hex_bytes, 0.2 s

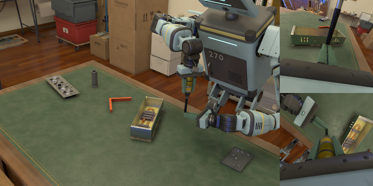R 238 665 1253, 0 100 -2, -95 0 -30, 32. L 245 803 1250, -81 18 57, 57 0 82, 2. Base. Camera 918, 1 48 88, 100 -2 0

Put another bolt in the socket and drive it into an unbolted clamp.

7F780D81F800800800FF2800800800800800800FFF800800800
